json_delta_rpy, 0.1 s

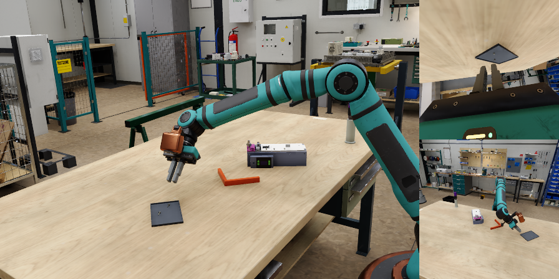R 885 258 832, -3 75 -66, -100 -6 -3, 11. Base. Camera 190 1312 1361, 44 -85 -30, -89 -45 -5

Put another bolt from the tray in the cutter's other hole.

{"arm": {"position": {"x": -4.3, "y": 12.3, "z": -6.9}, "rotation": {"roll": 0.5, "pitch": 0.5, "yaw": 0.1}}}
